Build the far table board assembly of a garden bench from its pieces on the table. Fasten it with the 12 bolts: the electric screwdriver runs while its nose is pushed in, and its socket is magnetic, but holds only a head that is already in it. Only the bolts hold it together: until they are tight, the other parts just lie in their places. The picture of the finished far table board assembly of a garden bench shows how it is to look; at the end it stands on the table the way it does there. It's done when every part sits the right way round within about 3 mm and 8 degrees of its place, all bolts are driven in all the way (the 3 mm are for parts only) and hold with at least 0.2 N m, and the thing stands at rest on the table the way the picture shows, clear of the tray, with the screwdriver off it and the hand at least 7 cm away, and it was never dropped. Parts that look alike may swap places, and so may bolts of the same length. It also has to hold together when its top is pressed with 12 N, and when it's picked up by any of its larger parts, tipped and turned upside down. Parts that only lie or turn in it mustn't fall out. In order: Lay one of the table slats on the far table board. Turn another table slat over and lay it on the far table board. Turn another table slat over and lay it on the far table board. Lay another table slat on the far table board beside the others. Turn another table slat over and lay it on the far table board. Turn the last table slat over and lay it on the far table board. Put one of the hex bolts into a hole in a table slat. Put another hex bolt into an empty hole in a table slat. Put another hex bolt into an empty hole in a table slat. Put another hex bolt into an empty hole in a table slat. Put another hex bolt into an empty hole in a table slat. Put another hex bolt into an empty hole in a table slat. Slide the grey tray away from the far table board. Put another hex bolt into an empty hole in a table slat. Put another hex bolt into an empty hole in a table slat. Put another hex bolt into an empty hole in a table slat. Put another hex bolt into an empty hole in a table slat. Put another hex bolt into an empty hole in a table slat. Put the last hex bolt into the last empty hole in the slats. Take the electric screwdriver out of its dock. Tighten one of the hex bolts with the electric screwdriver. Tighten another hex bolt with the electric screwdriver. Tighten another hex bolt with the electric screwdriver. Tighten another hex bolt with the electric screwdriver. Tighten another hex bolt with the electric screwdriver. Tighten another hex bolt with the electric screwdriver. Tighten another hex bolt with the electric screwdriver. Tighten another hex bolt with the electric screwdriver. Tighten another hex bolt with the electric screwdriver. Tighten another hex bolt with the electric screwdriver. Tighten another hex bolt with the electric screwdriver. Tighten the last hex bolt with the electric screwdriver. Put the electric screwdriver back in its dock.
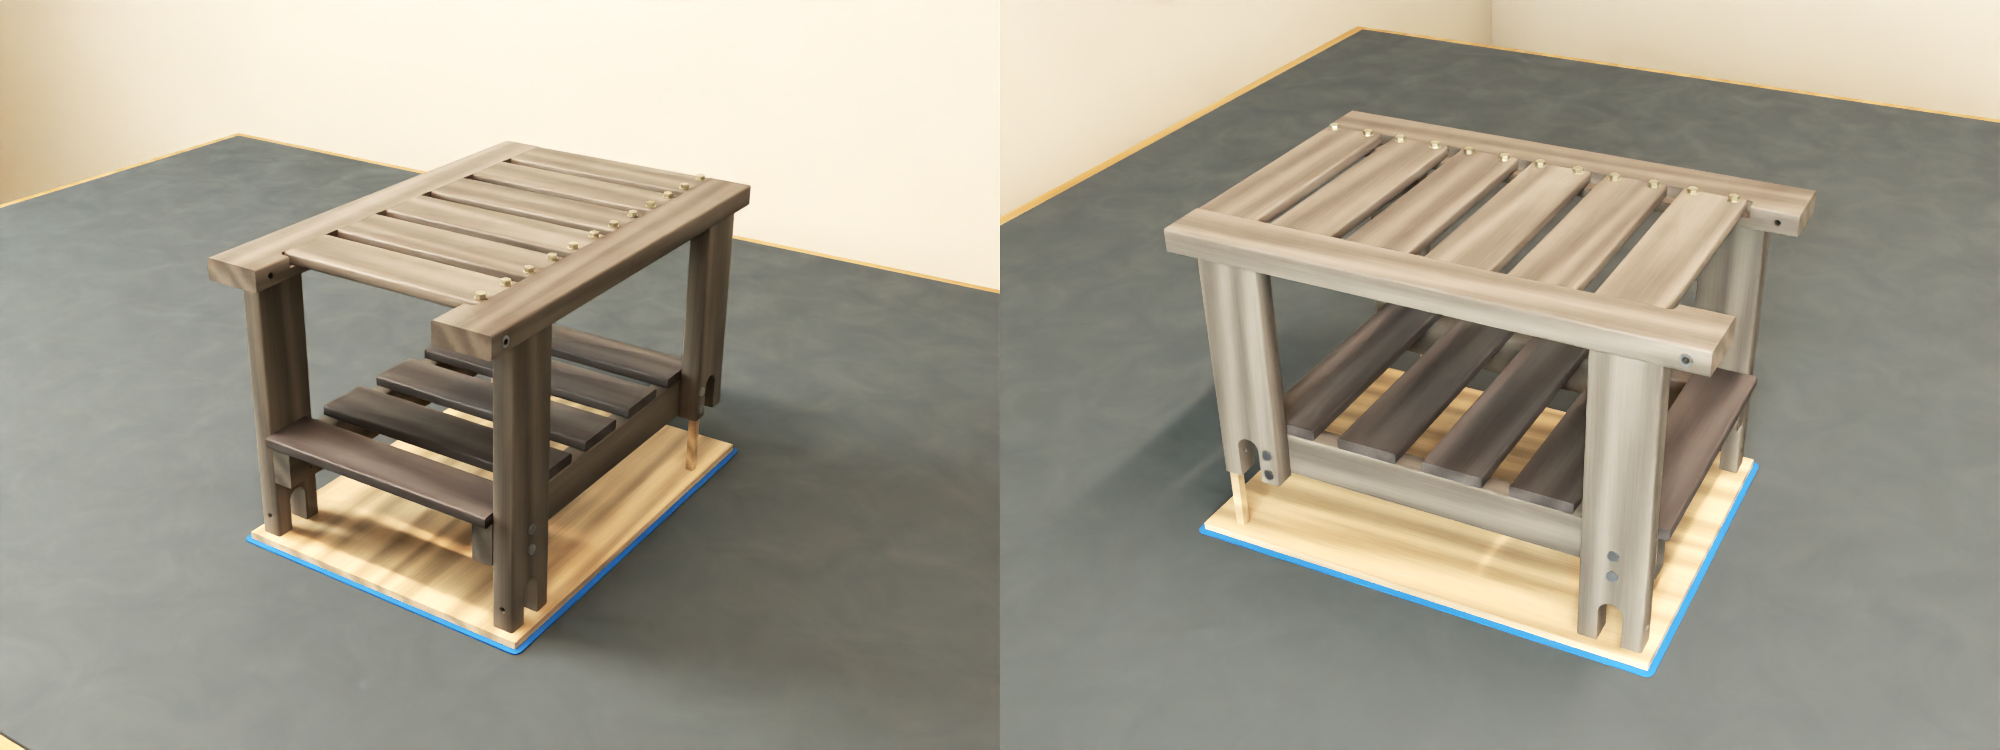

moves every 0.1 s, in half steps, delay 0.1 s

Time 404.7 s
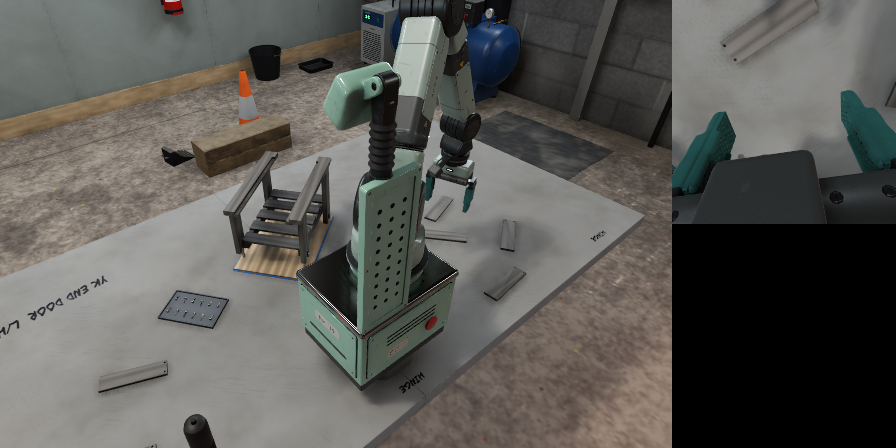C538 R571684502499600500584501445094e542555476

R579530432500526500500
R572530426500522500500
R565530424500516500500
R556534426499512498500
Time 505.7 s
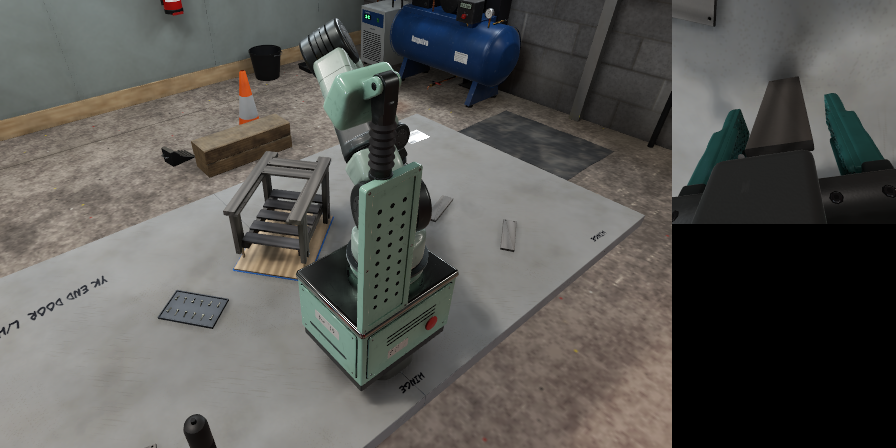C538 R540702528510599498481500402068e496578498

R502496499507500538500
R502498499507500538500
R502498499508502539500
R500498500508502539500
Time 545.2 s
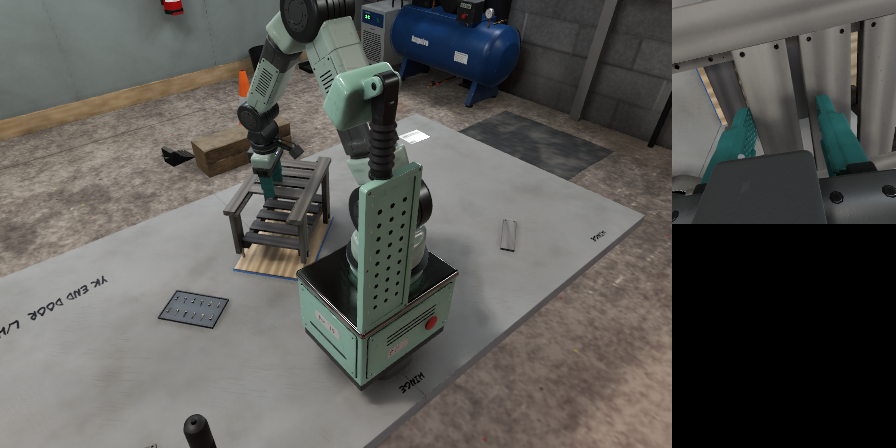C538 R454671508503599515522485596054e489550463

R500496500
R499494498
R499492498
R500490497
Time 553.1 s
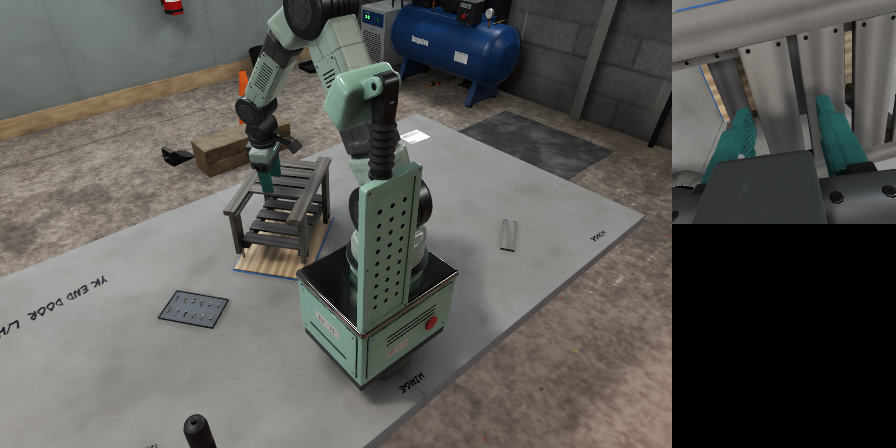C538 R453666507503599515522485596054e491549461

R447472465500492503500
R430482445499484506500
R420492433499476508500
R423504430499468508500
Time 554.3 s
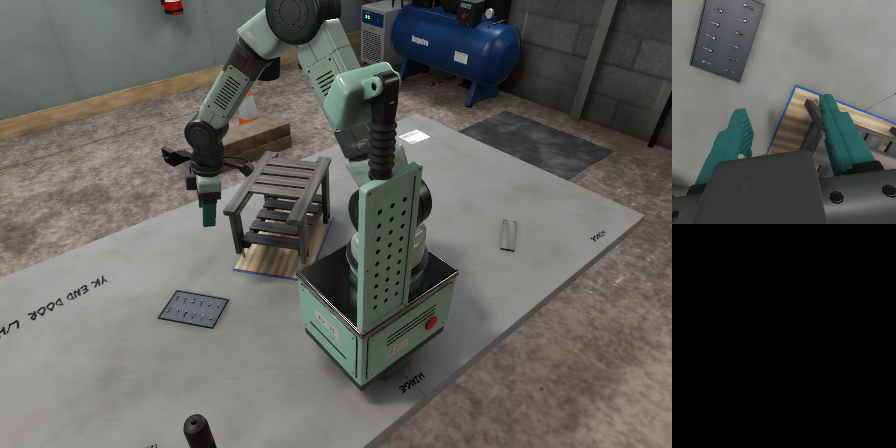C538 R417667470479598504464489593060e484549456

R456516427491462512500
R461518424492464509500
R463518420491462507500
R465518419491462507500
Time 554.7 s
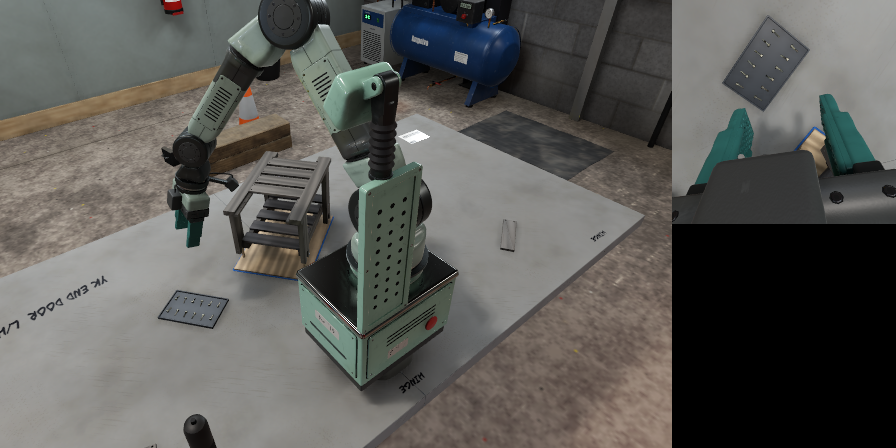C538 R408670454473596492441491580060e480553459

R467516422489462509500
R472516421489464509500
R475518418489462506500
R478520416488462504500
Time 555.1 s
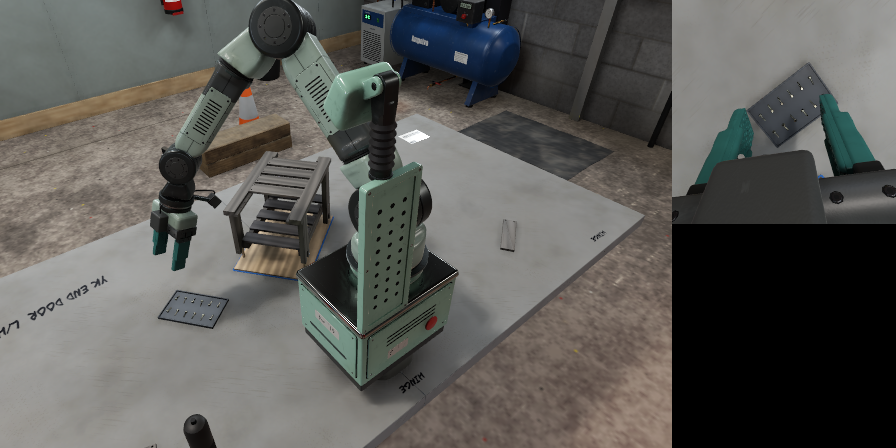C538 R402674438473593477422492562060e474560464

R479518418488462504500
R482520418488464504500
R484520417487462503500
R491522416488462501500
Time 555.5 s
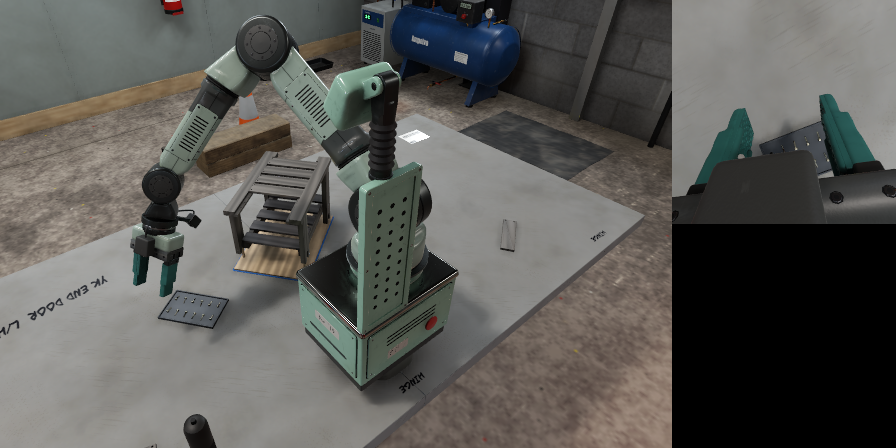C538 R398678420478590463408494539060e466569469

R495524415488462501500
R497524414487464500500
R501524416487464500500
R502528415487462500500
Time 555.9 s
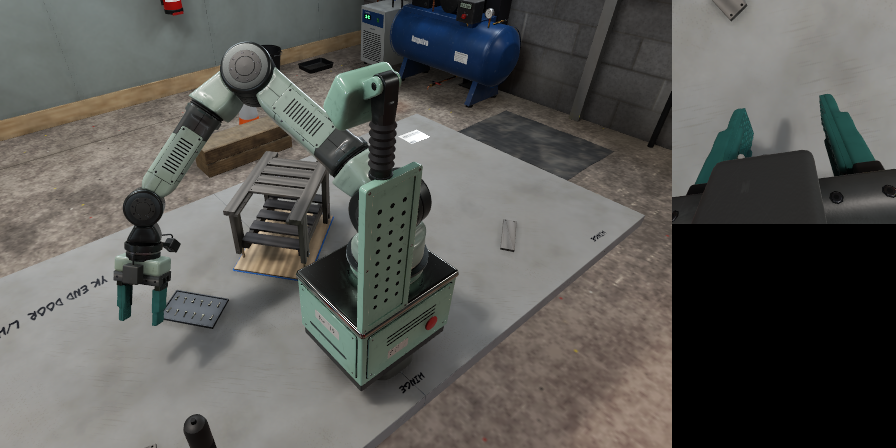C538 R396683403490587451401497514060e456582471

R504532416486462498500
R507532421488464497500
R510536419489462496500
R511540413489462496500
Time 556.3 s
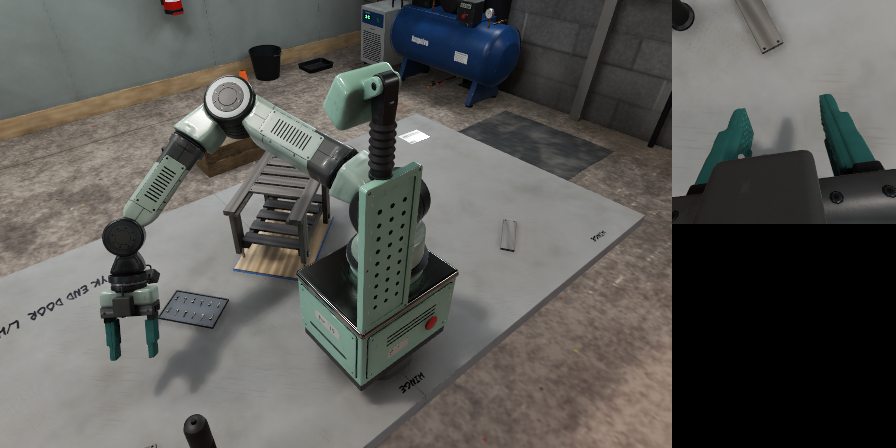C538 R398689386506582443401498487060e446597468

R511548410489466496500
R515552415492474496500
R517556424495480496500
R515550441496488498500
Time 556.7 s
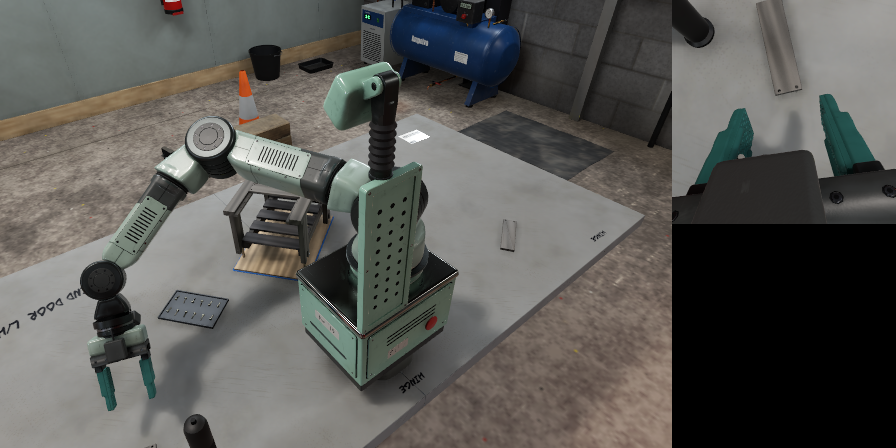C538 R400700368522577441406500465060e436613457

R511546456497494500500
R504534476
R503526488
R502514496
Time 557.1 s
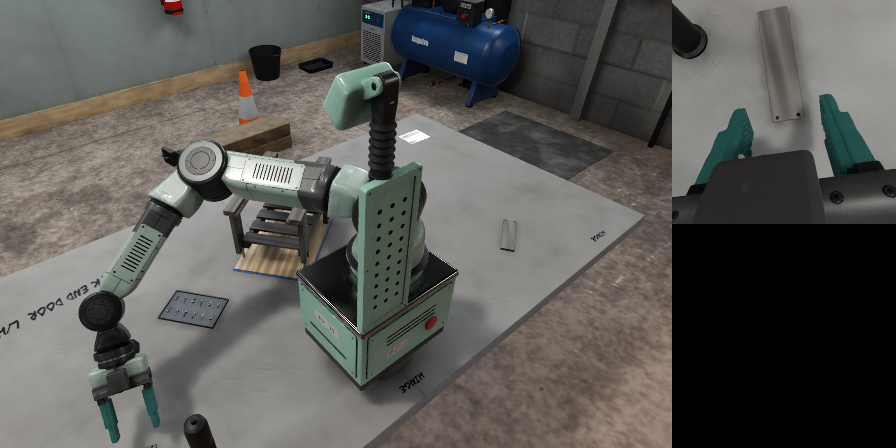C538 R402708360525576441408500461060e433622449

hold
hold
R498500501
hold
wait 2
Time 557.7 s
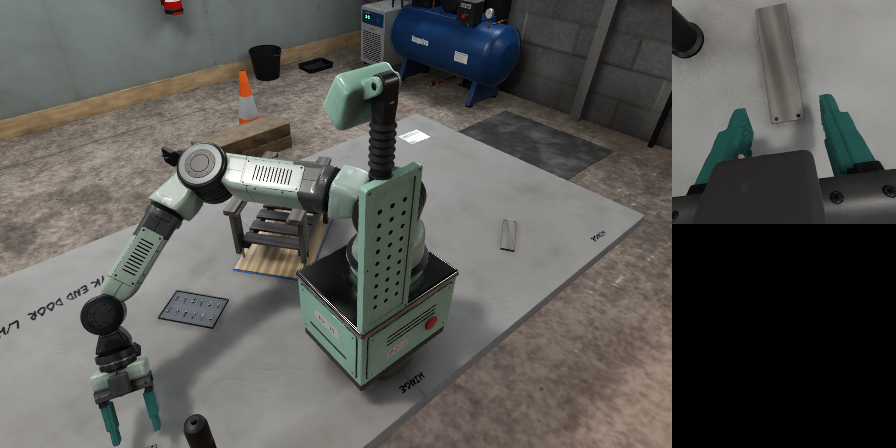C538 R403710360525576441408500461060e432623449

hold
R503506490
R510516477
R517524464
R520526457
R518526458
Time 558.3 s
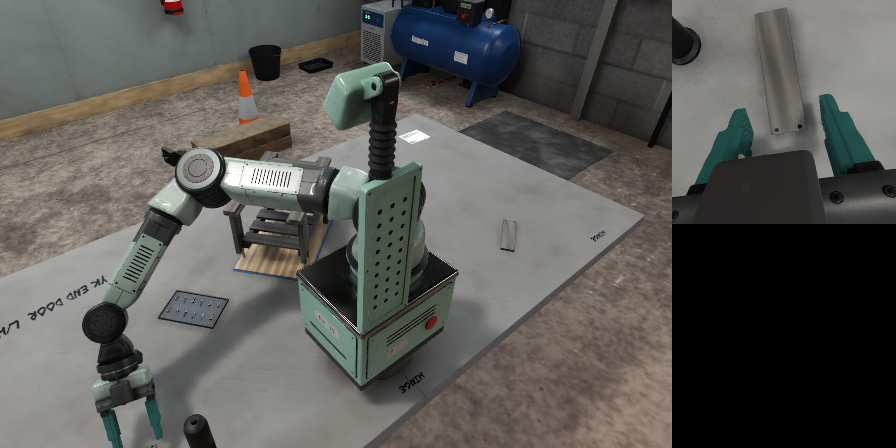C538 R404712355525576441408500461060e431625446

R518526461500500500490
R517524464
R514520466
R510518474
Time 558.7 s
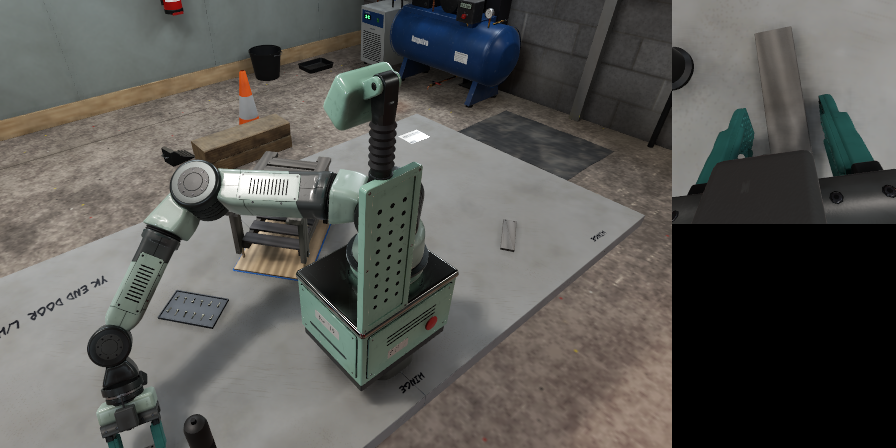C538 R408718347525576441408500461052e430628439

R507512482
R503506490
R502502496500500500460
R500500500500500500460
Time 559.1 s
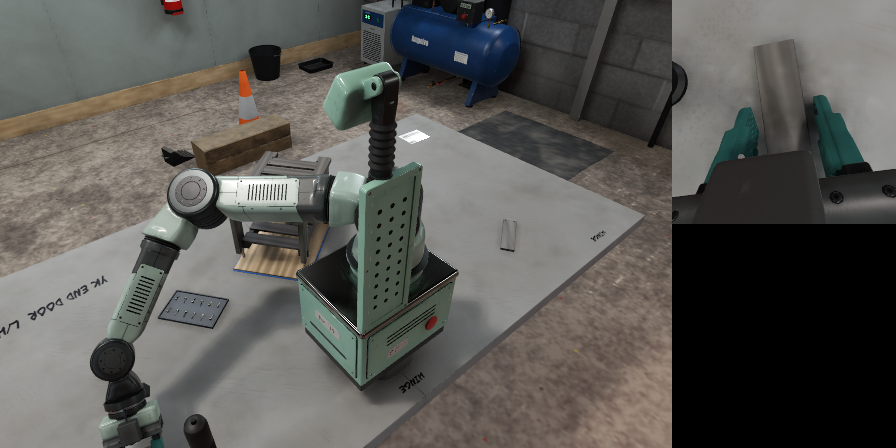C538 R410720343525576441408500461050e430630436

R500500500500500500462
hold
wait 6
Re499490493
hold
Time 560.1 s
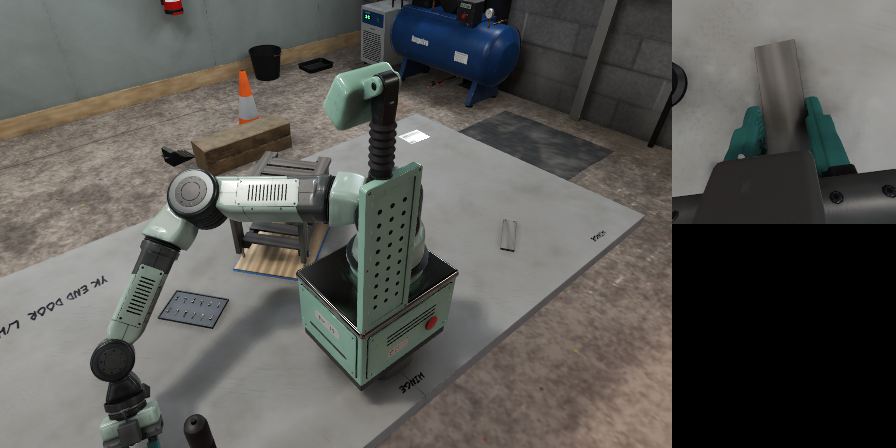C538 R410720343525576441408500461037e430630436

hold
hold
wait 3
R501492502504500502500
R501482502511500504500
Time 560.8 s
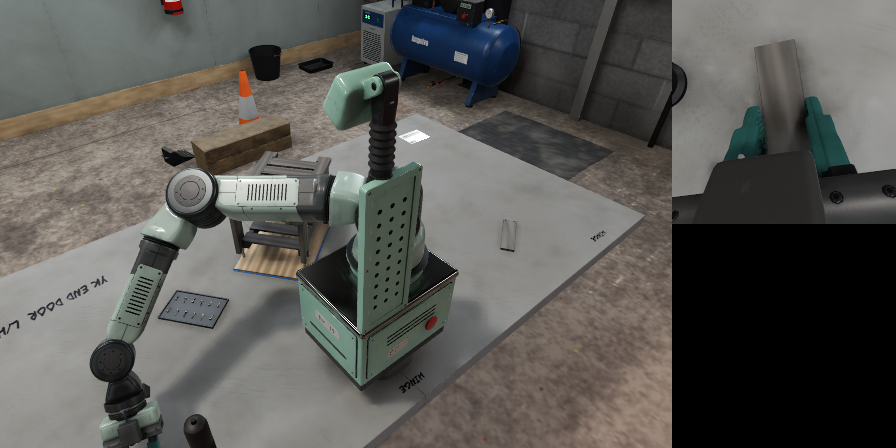C538 R410720343525577441408500461037e430629435

R501472502519500508500
R501470502527500512500
R499470508533500513500
R495470516535500513500
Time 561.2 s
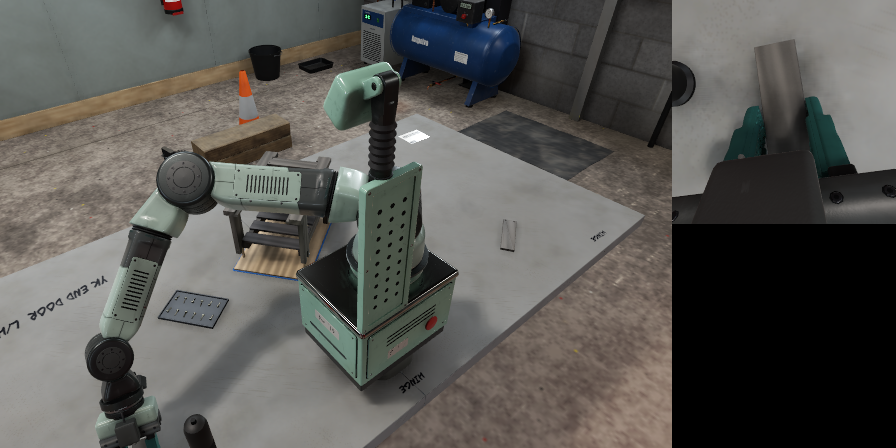C538 R410715343520586453408500461037e430616429

R486470528537502515500
R481472540537504515500
R476478551537506515500
R471480558537506515500
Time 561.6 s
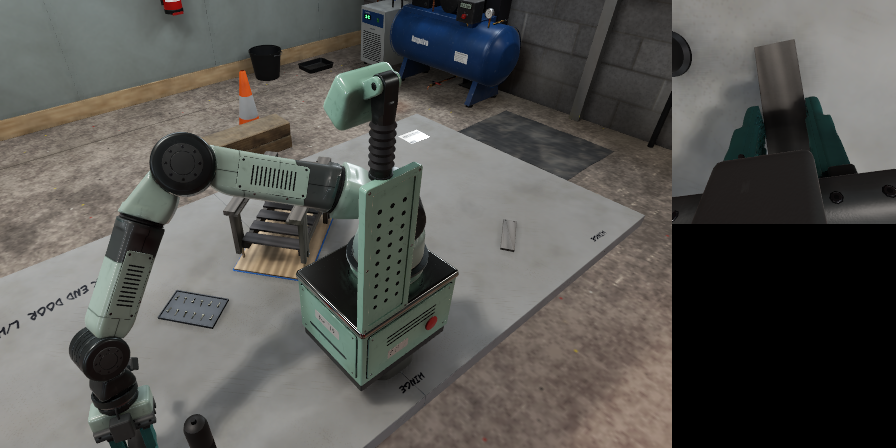C538 R407709350510597476407500463037e434599415

R469482562537506515500
R471484560537508512500
R469486562537508512500
R468488560537506512500
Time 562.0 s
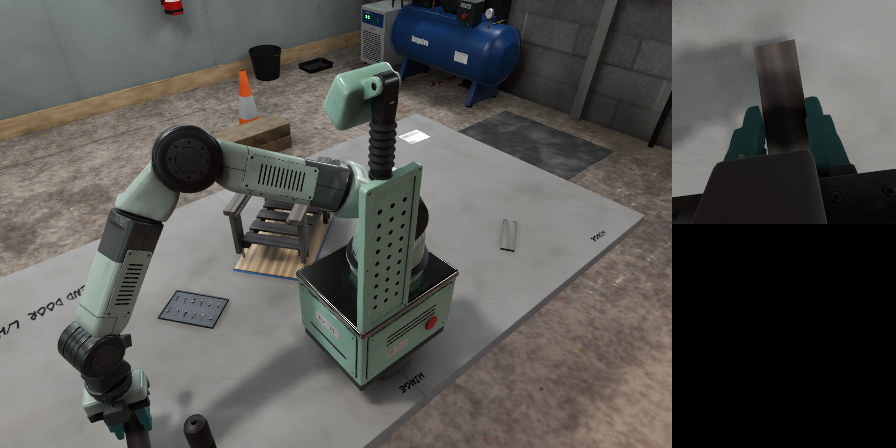C538 R401705363500600502405500468037e439589406

R471490560537506512500
R473490559537506512500
R472492562539506511500
R471496563539506511500
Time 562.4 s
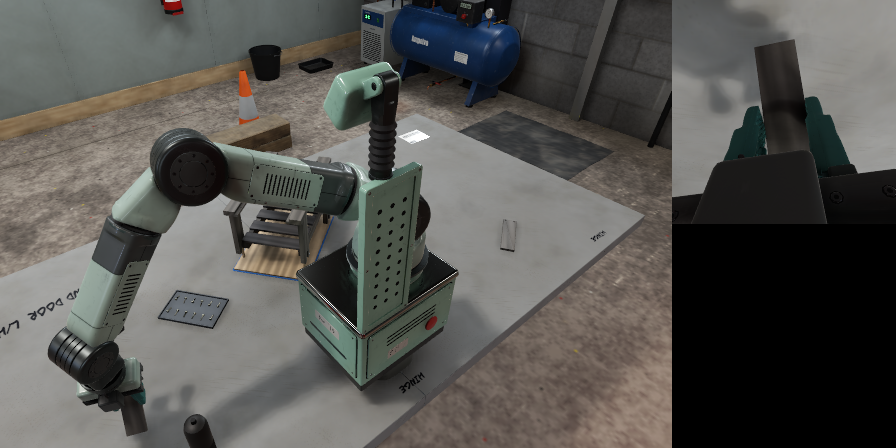C538 R395703376492596528404500472037e442588397

R470498559537506509500
R470500556537506509500
R472500549537506509500
R477500543537504509500
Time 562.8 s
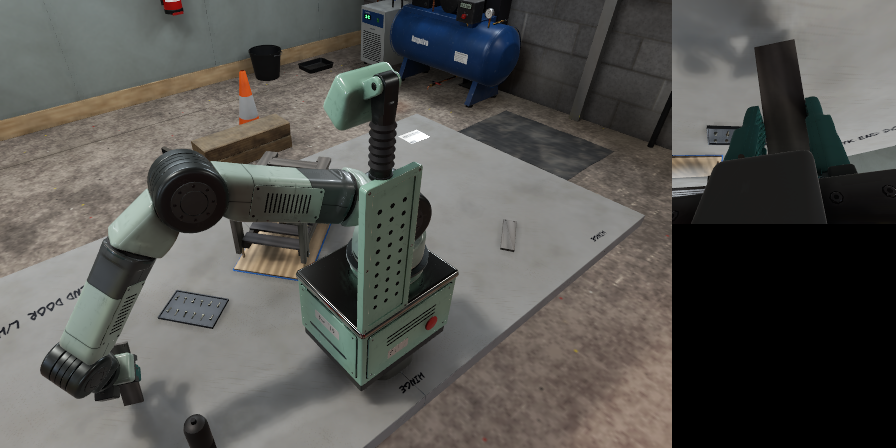C538 R388702388488584552403500477037e443594389

R485502529533502507500
R492502519528502506500
R496504511522500506500
R498504507518500504500
